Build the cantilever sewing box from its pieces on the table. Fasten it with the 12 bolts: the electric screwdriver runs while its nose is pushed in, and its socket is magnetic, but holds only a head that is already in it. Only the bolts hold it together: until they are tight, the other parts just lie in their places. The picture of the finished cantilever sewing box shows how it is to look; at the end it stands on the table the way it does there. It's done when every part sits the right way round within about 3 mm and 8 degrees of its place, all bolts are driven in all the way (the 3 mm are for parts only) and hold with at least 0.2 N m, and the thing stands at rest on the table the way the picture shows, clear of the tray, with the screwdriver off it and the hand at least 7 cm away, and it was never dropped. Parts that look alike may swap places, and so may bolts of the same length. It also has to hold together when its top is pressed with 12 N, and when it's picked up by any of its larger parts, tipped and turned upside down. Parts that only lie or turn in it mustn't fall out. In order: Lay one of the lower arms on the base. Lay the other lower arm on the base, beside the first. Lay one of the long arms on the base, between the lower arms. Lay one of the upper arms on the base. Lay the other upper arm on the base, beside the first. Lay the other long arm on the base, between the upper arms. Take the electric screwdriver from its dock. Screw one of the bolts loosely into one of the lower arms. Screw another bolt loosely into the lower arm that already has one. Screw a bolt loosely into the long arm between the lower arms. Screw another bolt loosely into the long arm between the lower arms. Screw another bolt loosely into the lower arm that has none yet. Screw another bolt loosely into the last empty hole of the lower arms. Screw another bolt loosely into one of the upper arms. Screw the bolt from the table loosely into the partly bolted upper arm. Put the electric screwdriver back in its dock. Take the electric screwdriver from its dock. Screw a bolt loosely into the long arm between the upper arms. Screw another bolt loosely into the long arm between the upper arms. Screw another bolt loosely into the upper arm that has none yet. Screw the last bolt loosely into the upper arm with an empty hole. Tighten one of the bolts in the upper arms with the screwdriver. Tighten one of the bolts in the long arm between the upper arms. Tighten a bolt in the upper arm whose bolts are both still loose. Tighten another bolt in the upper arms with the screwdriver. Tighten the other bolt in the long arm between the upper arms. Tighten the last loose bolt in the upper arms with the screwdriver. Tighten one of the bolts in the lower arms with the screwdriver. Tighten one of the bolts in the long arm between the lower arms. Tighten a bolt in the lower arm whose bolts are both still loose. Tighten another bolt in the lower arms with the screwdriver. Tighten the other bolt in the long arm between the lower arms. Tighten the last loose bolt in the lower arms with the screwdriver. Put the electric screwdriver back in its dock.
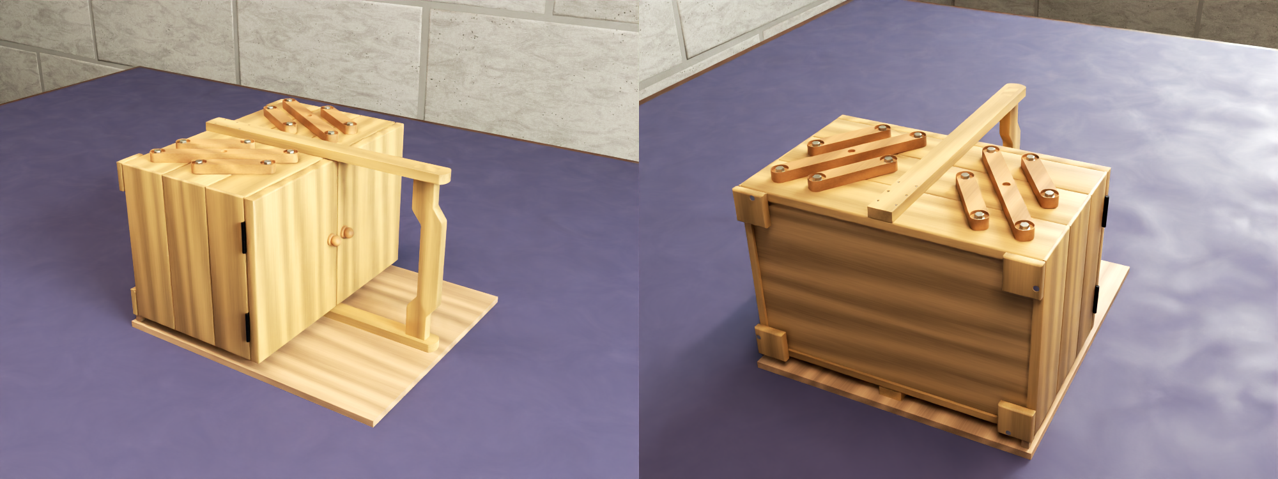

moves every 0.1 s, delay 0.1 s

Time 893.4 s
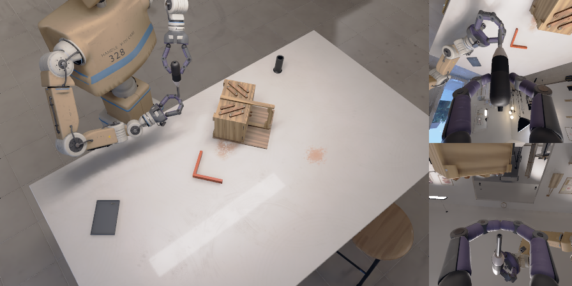C557 R465791491584478551448496585000t500494629i500506630e363781429 L463747490497579438600501496028t500522645i500477646e490691581

hold
hold
hold
hold
Ri500497499
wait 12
Rt500504497
hold
hold
hold
hold
hold
hold
hold
hold
hold
hold
hold
L500498502
L501499503500503500500
L502500503500506500500
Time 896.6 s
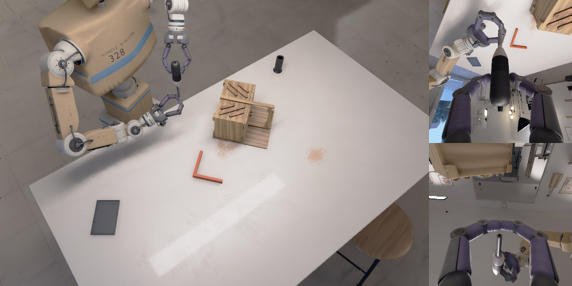C557 R465791491584478551448496585000t500494629i500506630e364781429 L463747490495579438600501494028t500522645i500477646e490691581

L502500503499507500500
L502499503499507500500
L501499503500505500500
hold
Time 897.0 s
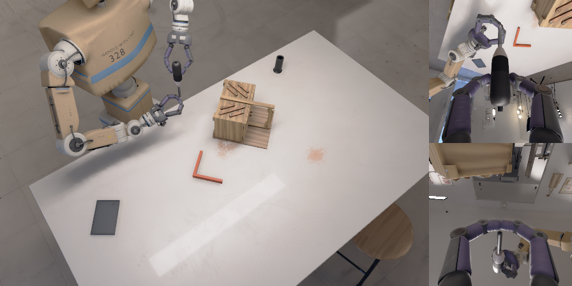C557 R466791491584479551448496585000t500494629i500506630e364781429 L464748491490578439599501485028t500522645i500477646e492693583

hold
hold
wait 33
L500499502
L500500502
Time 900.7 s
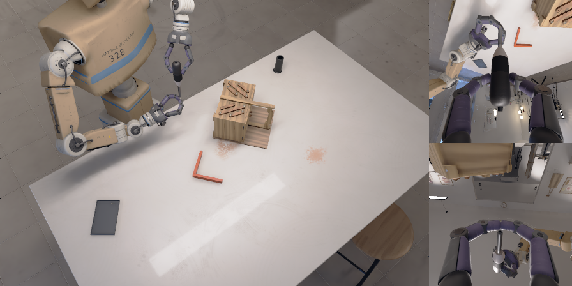C557 R465791491584479551448496585000t500494629i500506630e364781429 L464748491489578439599502485028t500522645i500477646e492693583

L500502502
R499498501 L499503502
L499502502
L499501502
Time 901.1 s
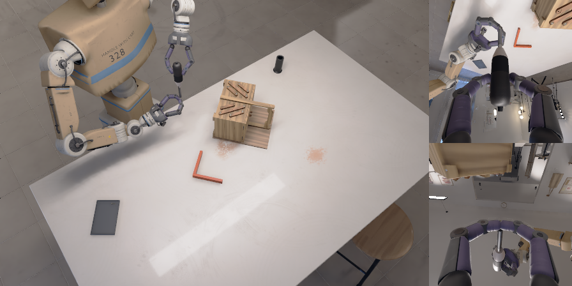C557 R465791491584479551448496585000t500494629i500506630e364781429 L464749491489578439599502485028t500522645i500477646e493694584

L499501501
L500500501
L499499501
L499499501
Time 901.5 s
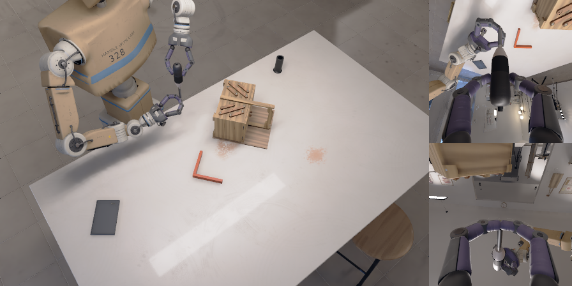C557 R465791491584479551448496585000t500494629i500506630e364780429 L464751491489578439599502485028t500522645i500477646e493695583

hold
L499499501
L498499501
hold
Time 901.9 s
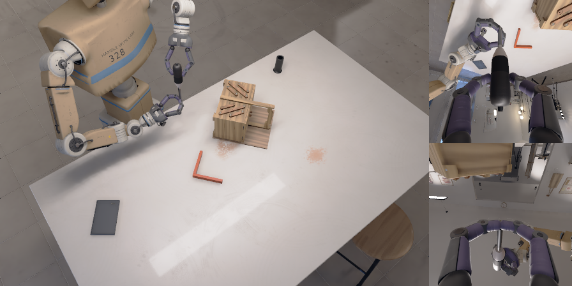C557 R465791491584479551448496585000t500494629i500506630e364780429 L464751491489578439599502485028t500522645i500477646e493695583

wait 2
L500499501
L500500502
hold
L499498501
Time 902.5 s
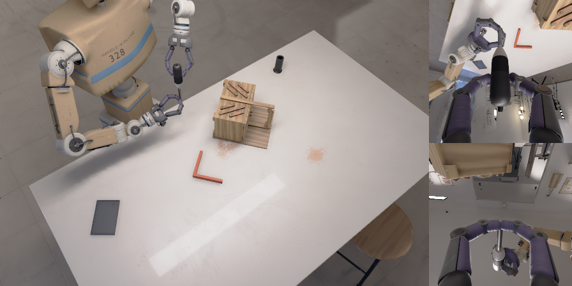C557 R465791491584479551448496585000t500494629i500506630e364781429 L464751491489578439599502485028t500522645i500477646e493696583

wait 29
L499499502
R499499501t500502498i500498499
Rt500501500i500499500
Rt500498500i500502500
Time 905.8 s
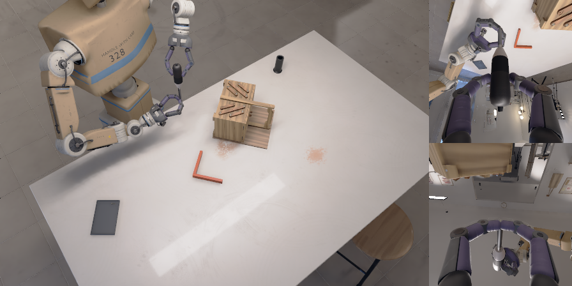C557 R465791491584479551448496585000t500494629i500506630e363781429 L464751491489578439599502485028t500522645i500477646e493696583

Rt500496500i500504500
Rt500493501i500507500
Rt500494500
Rt500496500
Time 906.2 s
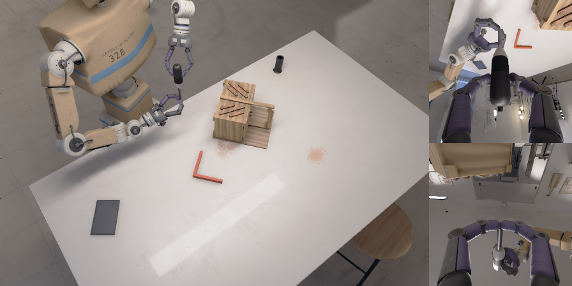C557 R465791491584478551448496585006t500488630i500511630e363781429 L464752491489578439599502485028t500522645i500477646e493696583

hold
Ri500501500
hold
hold
hold
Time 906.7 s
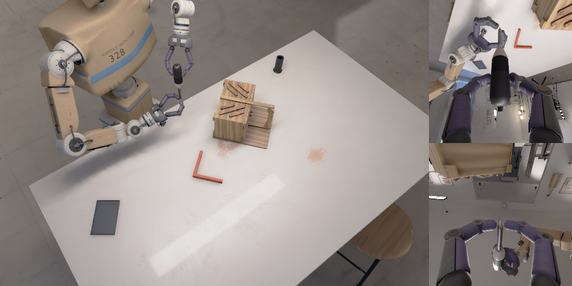C557 R465791491584479551448496585011t500486630i500514631e363781429 L464752491489578439599502485028t500522645i500477646e493696583

R498499500 L500498501
R494500497 L502498502
R489502492501499502500t500501500i500499499 L504498502
R482506482505498509500t500503499i500495498 L506498502500499500500
R479509471511496518500t500505498i500492496 L509498502
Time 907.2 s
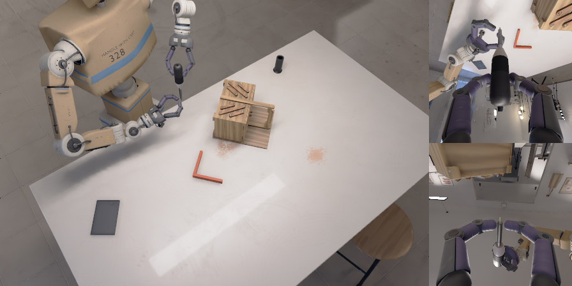C557 R462792488584480551447493584011t500486630i500513630e358778426 L466752491489578439599502485028t500522645i500477646e494696584

R482511461518494529500t500506497i500490495 L513498502500498500500
R487511457522495537500t500499501i500502501 L517498502
R488513454523498541500i500505503 L521499502500498499500
R488513453524501542500t500497502 L523499502500497499500
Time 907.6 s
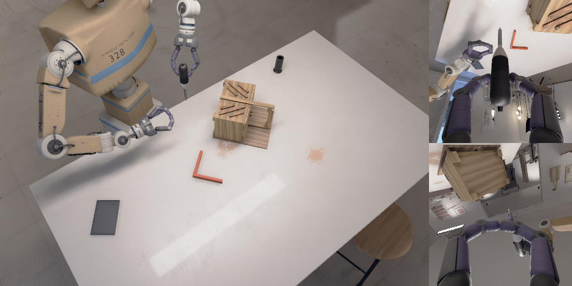C557 R455798473584500554453454575000t500491628i500506627e350767418 L471751491491579439599502487028t500522645i500477646e495697586

R487514453524504543500 L525498503500497500500
R487513455522508542500e495470488 L526498503500497500500
R487513454521513542500 L527498504499497499500
R486512454520516541500 L526498504499497499500
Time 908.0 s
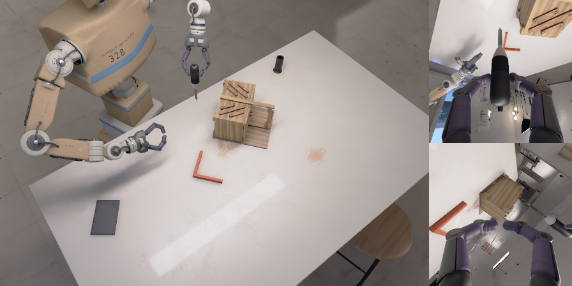C557 R447807450576536554509412547007t500488630i500512630e344750411 L484752491494579439600501491028t500522645i500477646e496699589

R481511456518520541500 L526498504500497500500
R477511458517522541500 L526499503500497500500
R473512461516524540500 L526499503500497499500
R470513465514526539500 L525499503500497499500
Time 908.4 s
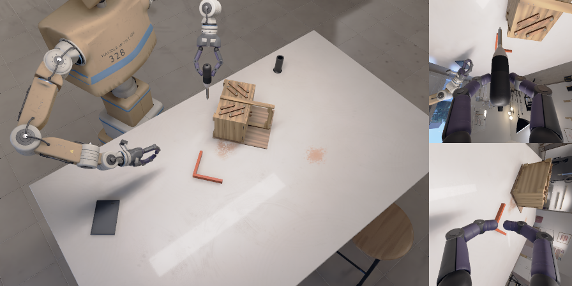C557 R437813431561564547569428508007t500488630i500512630e343743409 L496752492496579438600501496028t500522645i500477646e497700590

R466515468512528538500 L525498503499497500500
R464515471509530537500 L526498503499497500500
R463514470506533536500e514494497 L526499504500497499500
R463514469503535534500 L525499504500497499500
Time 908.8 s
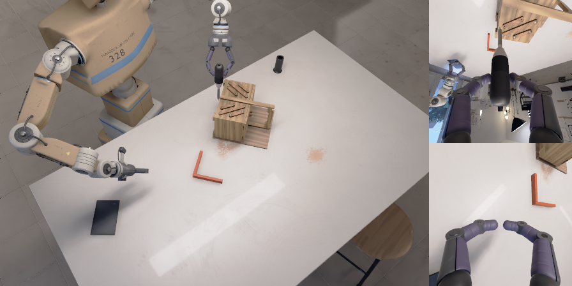C557 R420820417539584538589476462007t500488630i500512630e346740408 L508752492499578438600501500028t500522645i500477646e497701589

R464514469499537532500 L524498504499497500500
R464515470497538531500 L522499503499497500500
R465514471494538528500e519497498 L518503503500497499500
R468516473492535525500e521495498 L513505502
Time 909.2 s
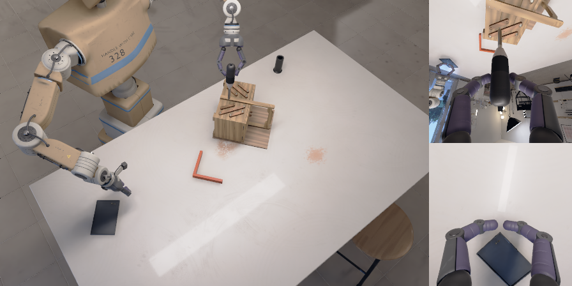C557 R406825405517595525562510422007t500488630i500512630e349740407 L517753493501578438600502503028t500522645i500477646e497702588

R477521481493525517500 L507507502e501502496
R487524490495514510500 L502508502
R495520497496506504500 L500504502
R498514501 L499503503
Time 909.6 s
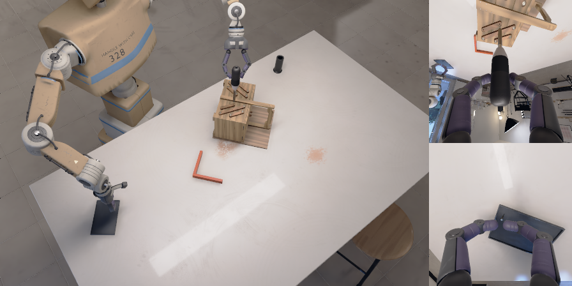C557 R395836395498599514523514404007t500488630i500512630e357741407 L521757493502578438600501505028t500522645i500477646e498703588

L499501502
L499500502
R500498501500500500500 L498500502
L498500502
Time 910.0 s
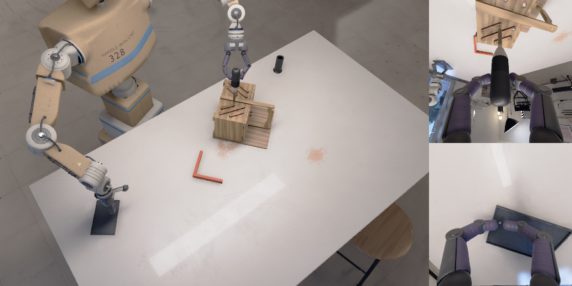C557 R395838395498599513522513403007t500488630i500512630e357742408 L521758493503578438600501505028t500522645i500477646e498704588

R500499502
L500499502
L500500501
hold
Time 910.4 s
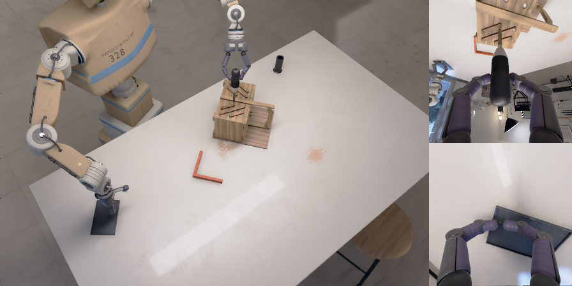C557 R395839396497599513522513403007t500488630i500512630e357742408 L521759493503578438600501505028t500522645i500477646e498704588

hold
hold
hold
hold
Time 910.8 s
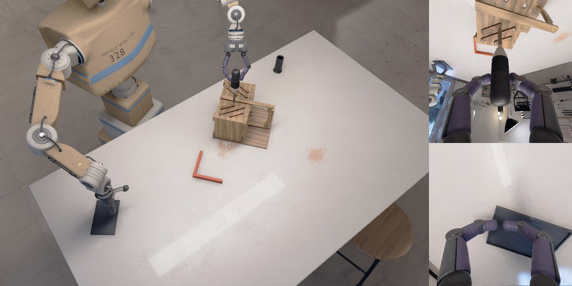C557 R395839396497599513522513403007t500488630i500512630e357742408 L521759492503578438600501505028t500522645i500477646e498704588

hold
hold
hold
hold
hold
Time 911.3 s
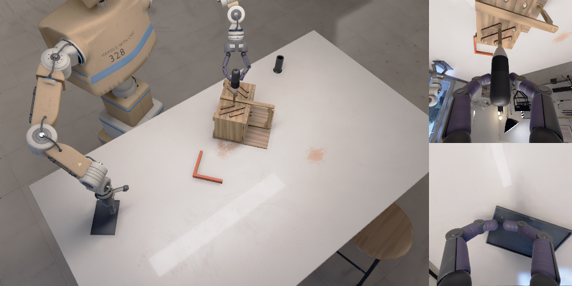C557 R395839396497599513522513403007t500488630i500512630e357742408 L521759492503578438600501505028t500522645i500477646e498704588

hold
hold
hold
hold
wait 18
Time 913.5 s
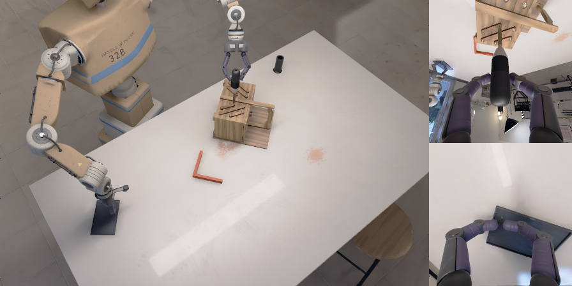C557 R395839396497599513522513403007t500488630i500512630e357742408 L521759492503578438600501505028t500522645i500477646e498704588

hold
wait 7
L499499503
L498500503
L498500503
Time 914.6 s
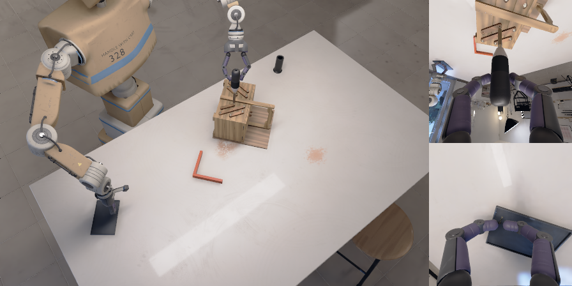C557 R395839396497599513522513403007t500488630i500512630e357742408 L521760493503578438600501505028t500522645i500477646e498705588

L499500502
L499501502
L499501502
L500501502
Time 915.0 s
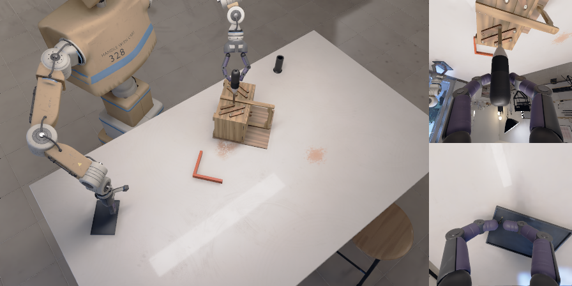C557 R395839396497599513522513403007t500488630i500512630e357742408 L521761493503578438600501505028t500522645i500477646e499705588

L500502502
L499498502
hold
hold
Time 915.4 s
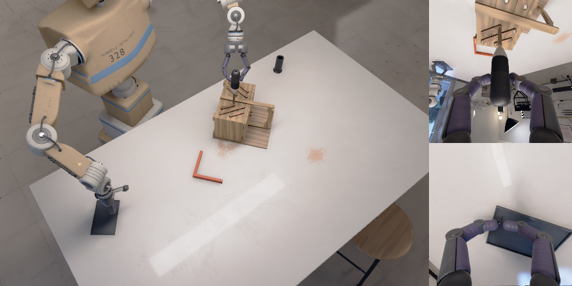C557 R395839396497599513522513403007t500488630i500512630e357742408 L521761493503578438600501505028t500522645i500477646e499705588

L499498502
hold
hold
hold
hold
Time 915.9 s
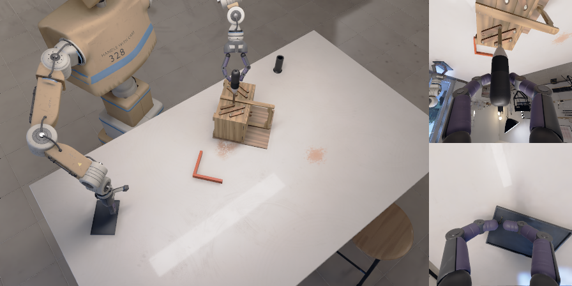C557 R395839396497599513522513403007t500488630i500512630e357742408 L521761493503578438600501505028t500522645i500477646e499705588

hold
hold
hold
hold
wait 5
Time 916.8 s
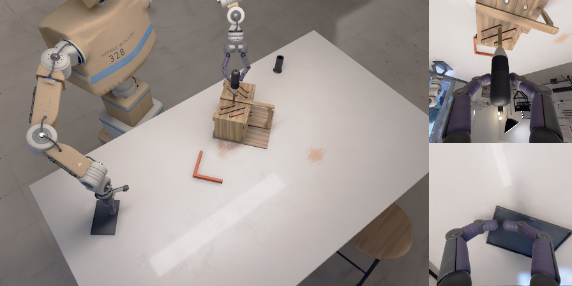C557 R395839396497599513522513403007t500488630i500512630e357742408 L521761493503578438600501505028t500522645i500477646e499705588

hold
hold
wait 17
L500497502
L500496502
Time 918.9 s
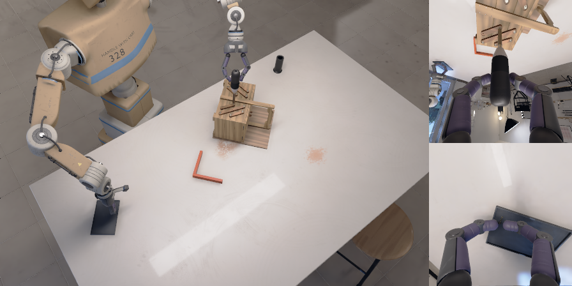C557 R395839396497599513522513403007t500488630i500512630e357742408 L521761493503578438600501505028t500522645i500477646e499705588

L499496502
hold
hold
hold
L500500501
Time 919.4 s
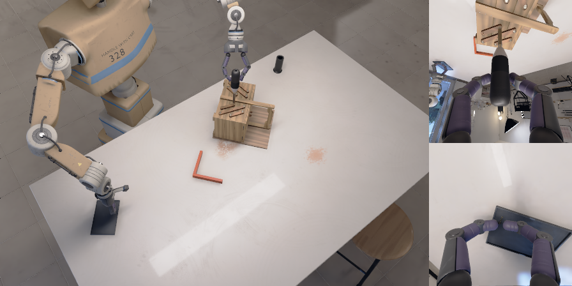C557 R395839396497599513522513403007t500488630i500512630e357742408 L521760493503578438600501505028t500522645i500477646e498705588

L500501501
L499501502
L499501503
L499498502
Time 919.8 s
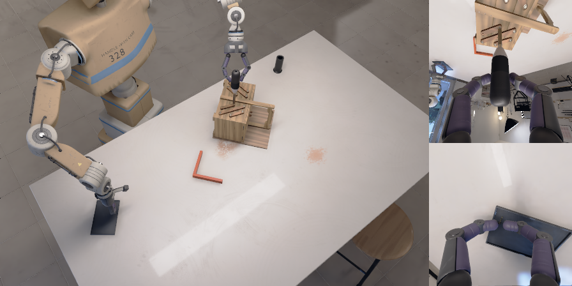C557 R395839396497599513522513403007t500488630i500512630e357742408 L521761493503578438600500505028t500522645i500477646e499705588

hold
hold
hold
hold
hold
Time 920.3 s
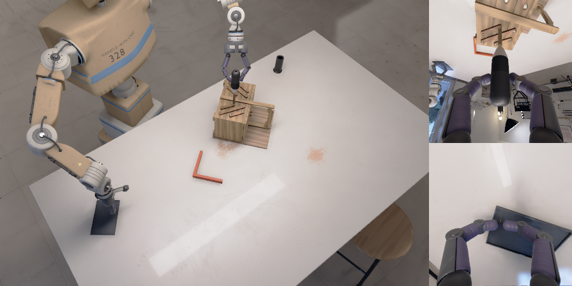C557 R395839396497599513522513403007t500488630i500512630e357742408 L521761493503578438600501505028t500522645i500477646e499705588

hold
hold
hold
hold
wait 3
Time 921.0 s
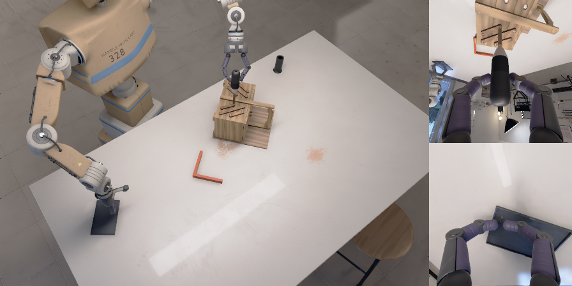C557 R395839396497599513522513403007t500488630i500512630e357742408 L521761493503578438600501505028t500522645i500477646e499705588

hold
hold
hold
hold
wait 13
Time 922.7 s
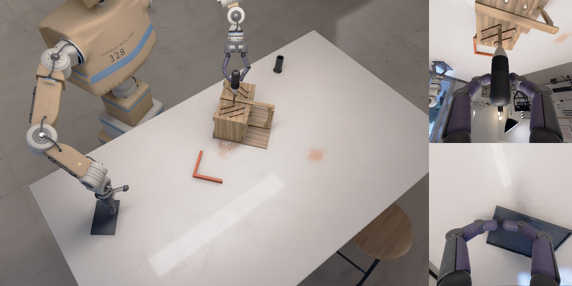C557 R395839396497599513522513403007t500488630i500512630e357742408 L521761493503578438600501505028t500522645i500477646e499705588

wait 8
L499497502
L499496503
L499496502
hold
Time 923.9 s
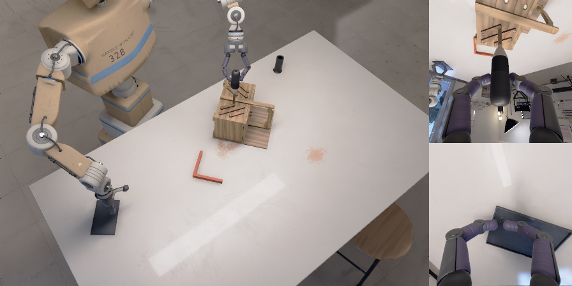C557 R395839396497599513522513403007t500488630i500512630e357742408 L521760493503578438600501505028t500522645i500477646e498705588

hold
L499499502
L499500502
L499500501
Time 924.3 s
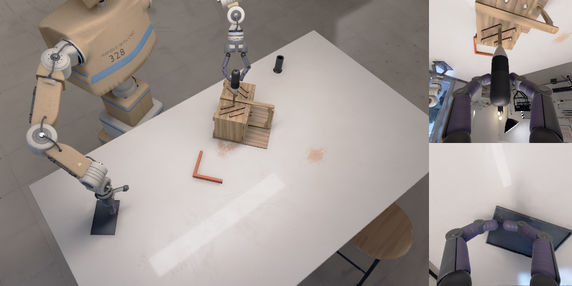C557 R395839396497599513522513403007t500488630i500512630e357742408 L521760493503578438600501505028t500522645i500477646e499705588

L499500501
L499500502
L499501503
L499501503
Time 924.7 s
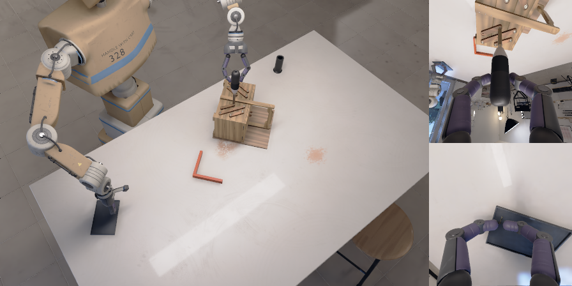C557 R395839396497599513522513403007t500488630i500512630e357742408 L521761492503578438600501505028t500522645i500477646e499706588

L499500502
L499500502
L499501502
hold
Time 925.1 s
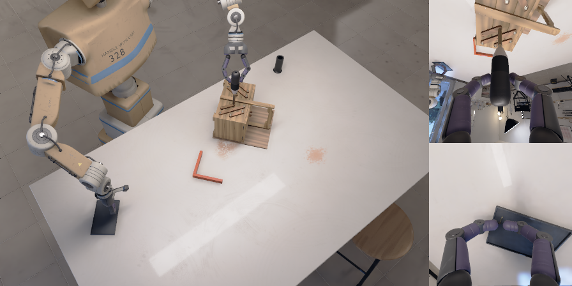C557 R395839396497599513522513403007t500488630i500512630e357742408 L521762493503578438600501505028t500522645i500477646e499706588

L499498502
hold
hold
hold
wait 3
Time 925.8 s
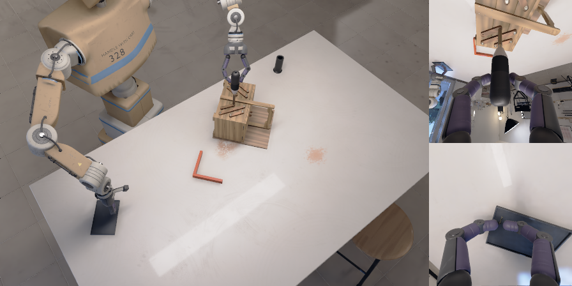C557 R395839396497599513522513403007t500488630i500512630e357742408 L521762493503578438600501505028t500522645i500477646e499706588

hold
hold
hold
hold
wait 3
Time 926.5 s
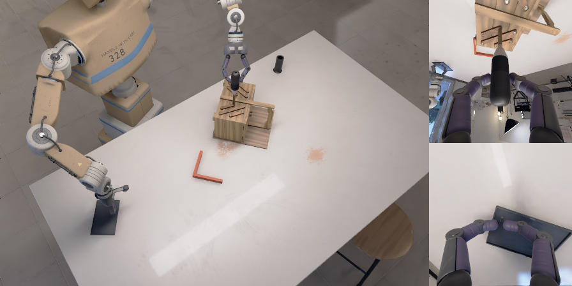C557 R395839396497599513522513403007t500488630i500512630e357742408 L521762493503578438600501505028t500522645i500477646e499706588

hold
hold
hold
hold
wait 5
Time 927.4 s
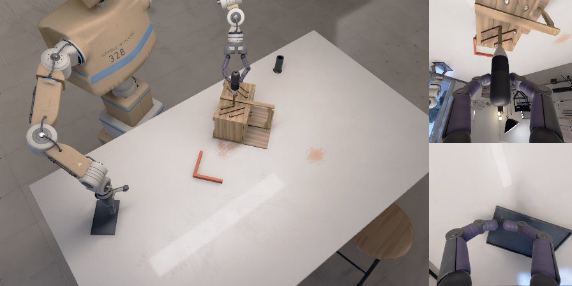C557 R395839396497599513522513403007t500488630i500512630e357742408 L521762493503578438600501505028t500522645i500477646e499706588

hold
hold
hold
hold
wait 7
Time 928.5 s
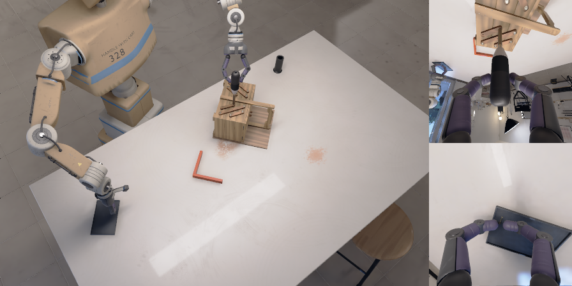C557 R395839396497599513522513403007t500488630i500512630e357742408 L521762493503578438600501505028t500522645i500477646e499706588

hold
hold
L499497503
L499496503
hold
